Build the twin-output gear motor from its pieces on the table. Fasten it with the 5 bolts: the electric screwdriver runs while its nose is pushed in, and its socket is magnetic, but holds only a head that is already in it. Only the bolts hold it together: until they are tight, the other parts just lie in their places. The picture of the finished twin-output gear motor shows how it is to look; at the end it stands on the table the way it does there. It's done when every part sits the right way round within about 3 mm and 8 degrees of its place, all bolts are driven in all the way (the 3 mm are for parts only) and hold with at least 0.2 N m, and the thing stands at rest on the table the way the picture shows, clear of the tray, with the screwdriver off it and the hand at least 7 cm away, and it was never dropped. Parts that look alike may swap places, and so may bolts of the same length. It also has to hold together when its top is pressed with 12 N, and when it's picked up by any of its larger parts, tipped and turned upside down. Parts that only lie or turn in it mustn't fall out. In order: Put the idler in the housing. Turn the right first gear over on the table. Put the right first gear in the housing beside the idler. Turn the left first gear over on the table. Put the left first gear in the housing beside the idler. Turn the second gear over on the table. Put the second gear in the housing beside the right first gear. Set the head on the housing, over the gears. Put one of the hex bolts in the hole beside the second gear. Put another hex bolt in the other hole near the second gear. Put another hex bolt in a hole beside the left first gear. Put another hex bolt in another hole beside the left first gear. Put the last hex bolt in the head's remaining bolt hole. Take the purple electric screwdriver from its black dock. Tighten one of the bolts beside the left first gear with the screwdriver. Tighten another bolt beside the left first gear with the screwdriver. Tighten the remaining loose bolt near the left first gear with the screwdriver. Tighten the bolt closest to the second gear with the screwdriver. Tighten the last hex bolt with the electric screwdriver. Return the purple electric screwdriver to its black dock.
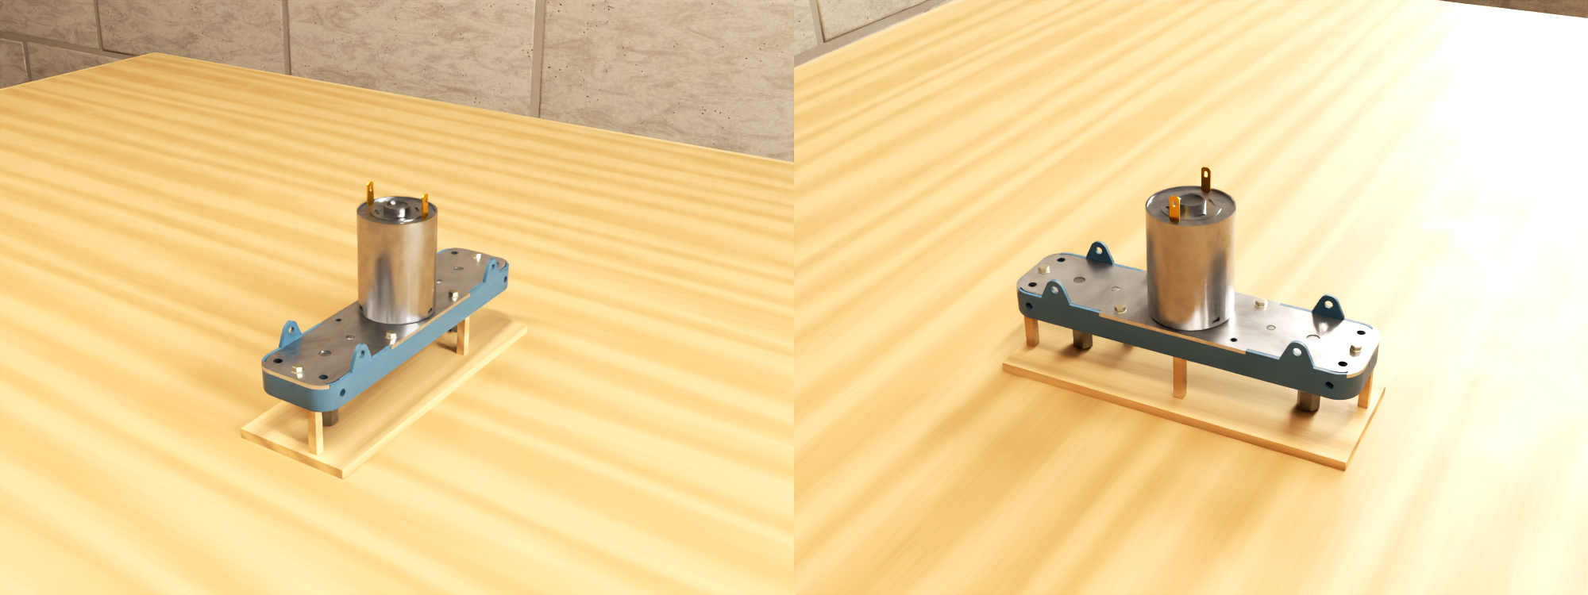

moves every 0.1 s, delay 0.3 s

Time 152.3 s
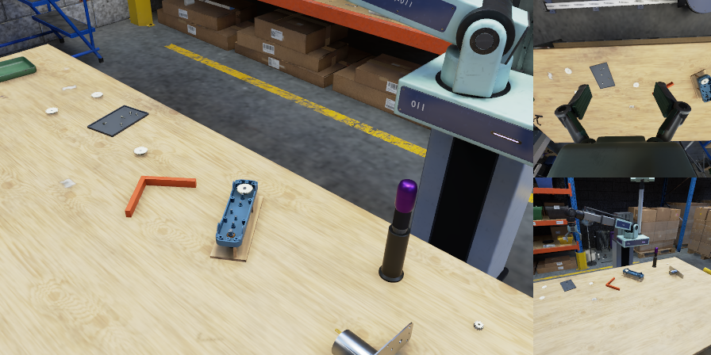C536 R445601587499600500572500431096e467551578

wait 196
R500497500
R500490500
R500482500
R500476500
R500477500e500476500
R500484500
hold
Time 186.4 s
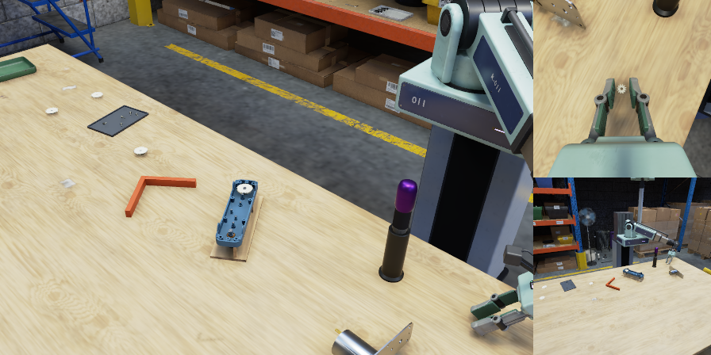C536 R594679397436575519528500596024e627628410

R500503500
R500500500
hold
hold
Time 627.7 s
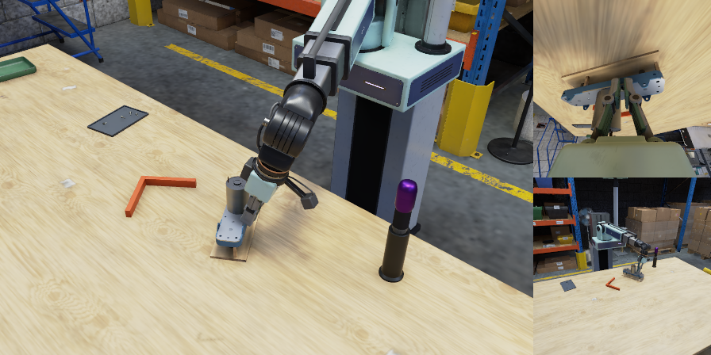C536 R493668454469594514457500410006e519610469

R499502501
R500502501
R501502501500501500500
R502502501
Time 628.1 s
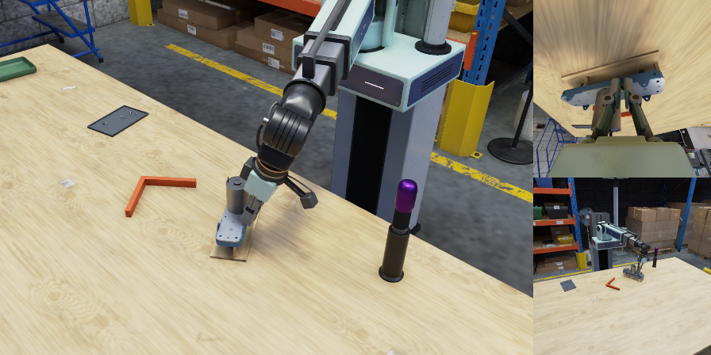C536 R493668454470594514457500410006e518610469

hold
R502501500
R502501500501500500500
R501502500
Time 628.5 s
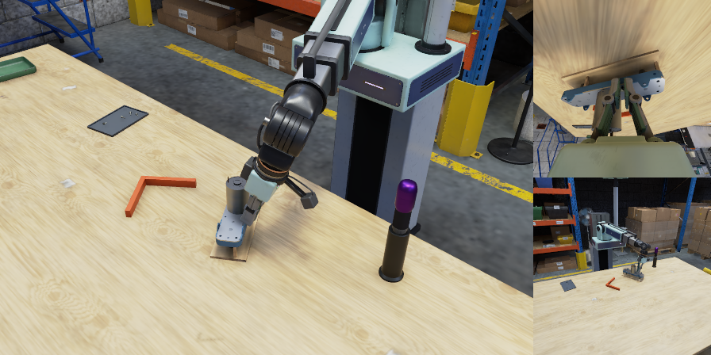C536 R493668454469594514457499410006e519610469

R501502501
R502501502500500499500
R503501502
R503502503
hold
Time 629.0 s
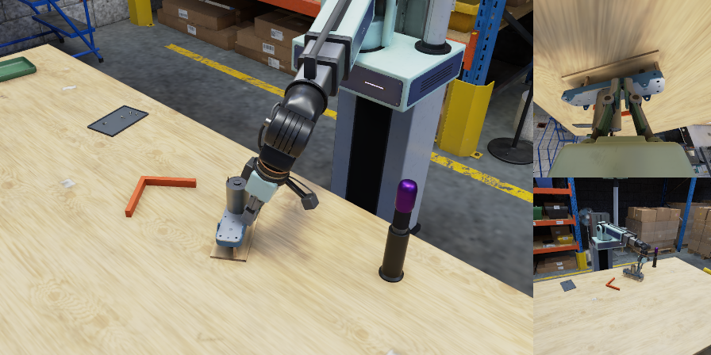C536 R493668454468594514457499410006e519610469

R502501502
R500501501500500500500
hold
hold
R499500500500499500500
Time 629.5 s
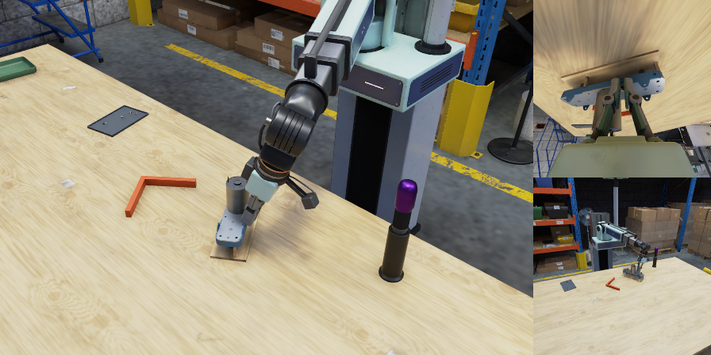C536 R493668454468594513457499410006e519610470

R499498500
hold
R499500499500499500500
R499501499
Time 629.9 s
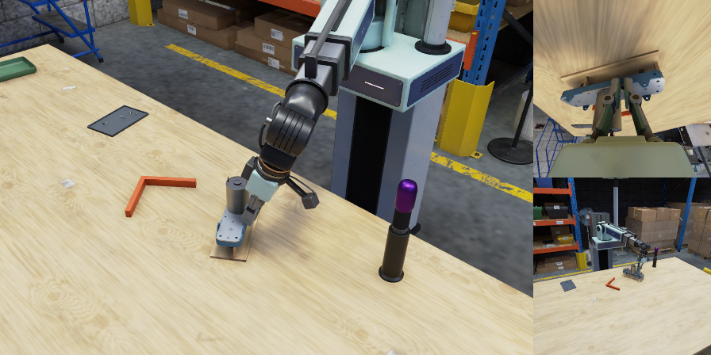C536 R493668454468594513458498409006e520610470

R499502499
R499502499
R499503499
hold
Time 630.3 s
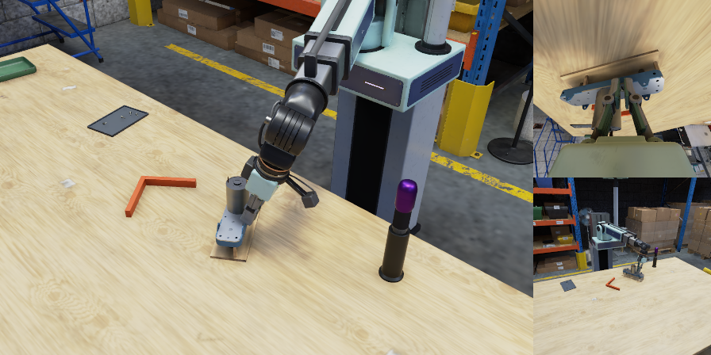C536 R493668454468594513459498409006e519610470

R499502500500501501500
R500501499
R501501499
R501502499
R501502498
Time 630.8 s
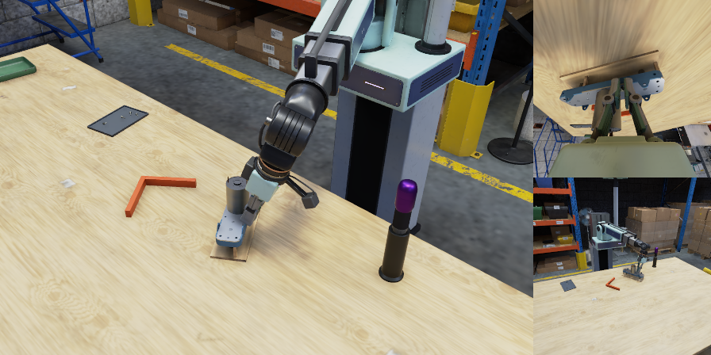C536 R493668454467594513459498409006e520610470

R502502498
R502501498500500499500
R503501497
R503502496
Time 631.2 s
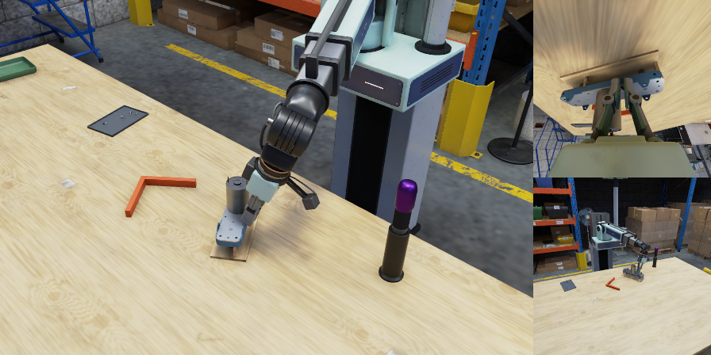C536 R493668454467593513458498409006e520611469

R503502495
R502502496
R501501497
R500502498499501499500
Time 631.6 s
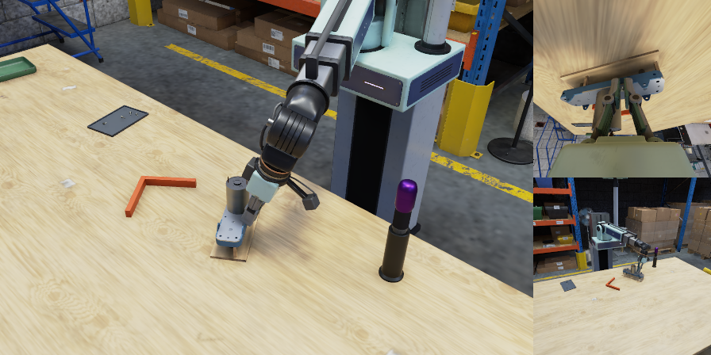C536 R493668454467593514458499409006e520611469

R499502499
R499502501499501499500
R498501502499501499500
hold
R498502502
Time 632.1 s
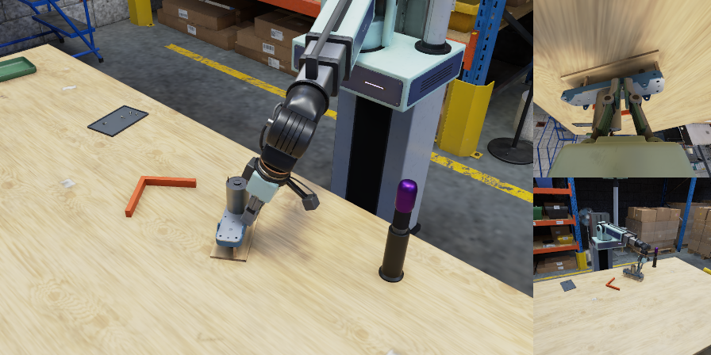C536 R493668454467593514457499410006e520611469

R499502502
hold
R499501501501500500500
hold
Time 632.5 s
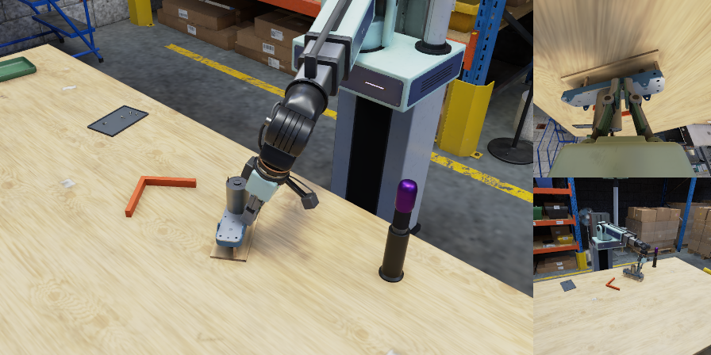C536 R493668454468594513457498410006e519610470

R499502501
R499502500500500500500
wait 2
R498501499
R498500499
R497499498
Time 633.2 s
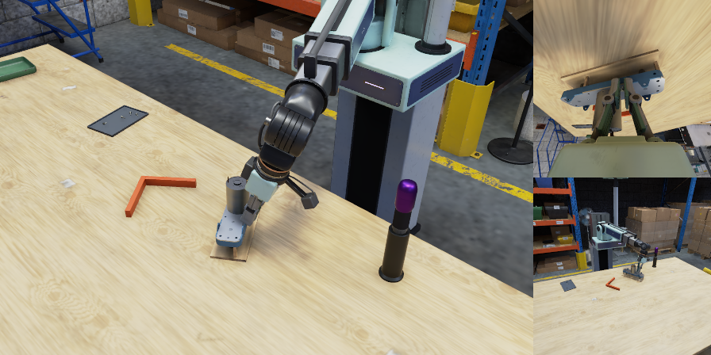C536 R493668454468594513457498410006e519610470

R496500498
R496501498
R496502498499499501500
hold
R496503498
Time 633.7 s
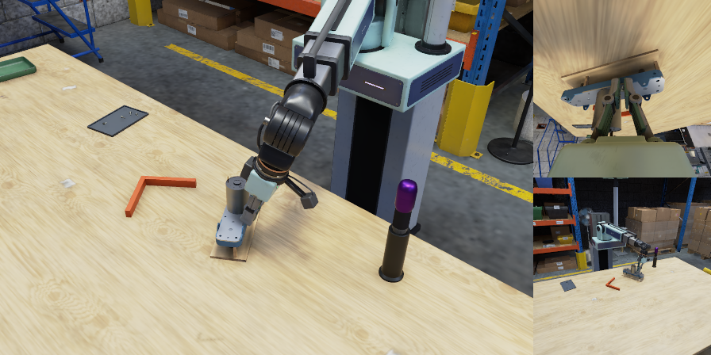C536 R493668454469594514457499410006e519610469

R497503499500500501500
R499502499500501501500
R500502500500502501500
R502502500
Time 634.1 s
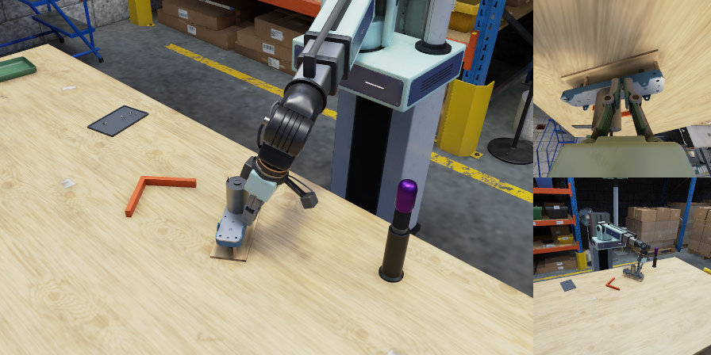C536 R493668454469594513457499410006e519610469

R503502501500502500500
hold
R503502501500501500500
R500501501
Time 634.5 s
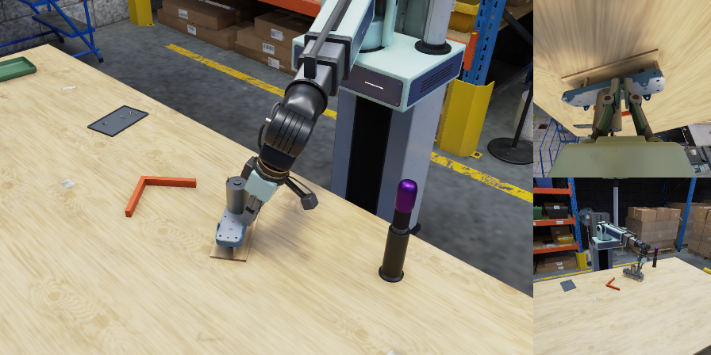C536 R493668454468594514456498410006e519610469

R500502501500500499500
hold
R500501500500499499500
hold
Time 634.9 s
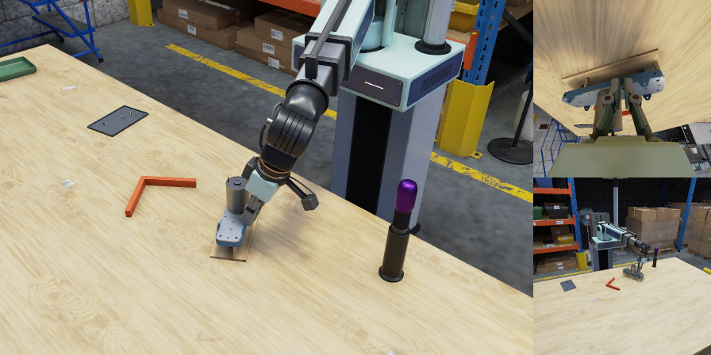C536 R493668454467594514455497411006e520611469

R500502500500498500500
hold
hold
R499501500
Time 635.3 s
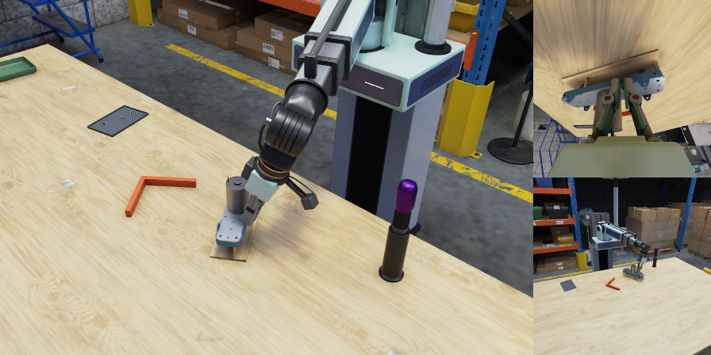C536 R493668454468594513456498410006e519610470

R498501500
R498502501
hold
R497502502
R497501503
